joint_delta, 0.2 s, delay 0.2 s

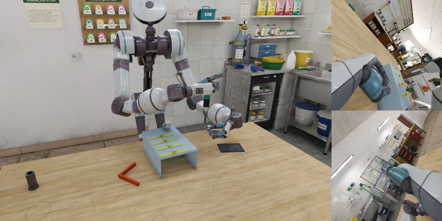R joints 54 11 -35 90 101 -52 34, 670 202 423, -54 84 1, 84 54 0, 0, tips 86 117 98, 31 53 87, 7 53 87. L joints 34 12 6 75 91 -77 16, 717 148 149, -24 -97 -1, -95 23 21, 0, tips 25 -50 133, 28 -65 135, 9 -55 81. Torso joints 530. Base. Camera 1755 -470 752, -88 30 -37, 33 94 -1

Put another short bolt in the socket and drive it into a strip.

R511506474481521516477500t498501500i501502494m500502493 L511492497468536487480500t500496498i500502499m500500500
